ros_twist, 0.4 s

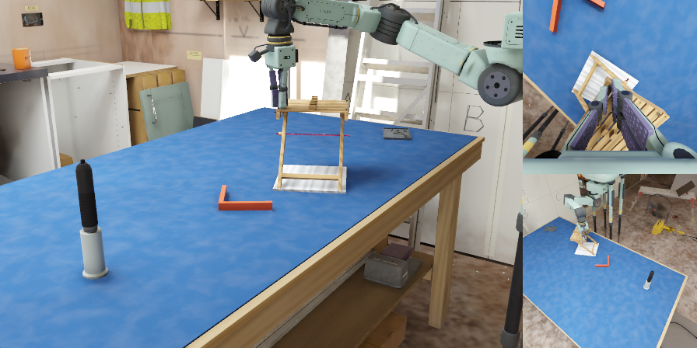R 725 286 227, -1 -3 -100, 86 -51 0, 5. Base. Camera -122 1554 529, 56 -77 -32, -81 -58 -1

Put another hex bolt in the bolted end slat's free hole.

twist: {linear: {x: -0.006, y: 0.006, z: -0.001}, angular: {x: 0.00, y: -0.01, z: -1.14}}
gripper: {position: 0.000}
cmd_vel: {linear: {x: 0.000, y: 0.000}, angular: {z: 0.000}}
